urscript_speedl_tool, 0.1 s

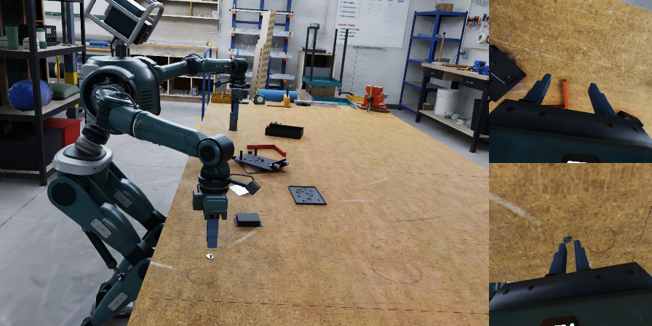R -44 462 891, 0 100 0, 16 0 -99, 16. L -15 369 1849, 0 100 -1, -1 1 100, 72. Base. Camera 511, 2 30 95, 100 -6 0

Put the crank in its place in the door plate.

speedl(in_tool([0.004, 0.005, 0.004, 0.00, 0.00, -1.54]), a=5) # right
rq_move(219) # right
speedl(in_tool([0.000, 0.000, 0.000, 0.00, 0.00, 0.00]), a=5) # left
rq_move(88) # left
set_base([0.000, 0.000, 0.00])
